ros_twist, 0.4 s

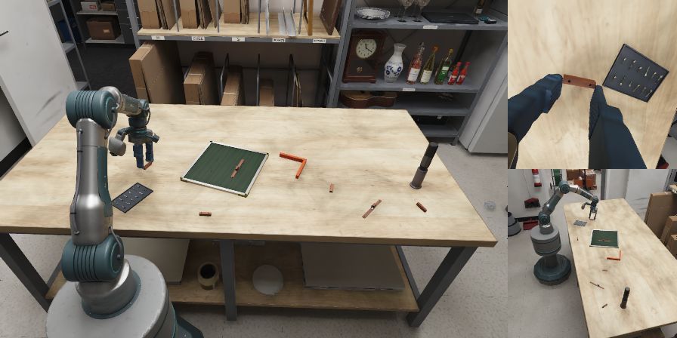R 575 58 74, -22 8 -97, -90 37 23, 44. Base. Camera -475 -443 926, 77 1 -63, 3 -100 1

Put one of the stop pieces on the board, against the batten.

twist: {linear: {x: 0.036, y: -0.125, z: 0.020}, angular: {x: 0.01, y: -0.01, z: -1.11}}
gripper: {position: 0.038}
cmd_vel: {linear: {x: 0.000, y: 0.000}, angular: {z: 0.000}}
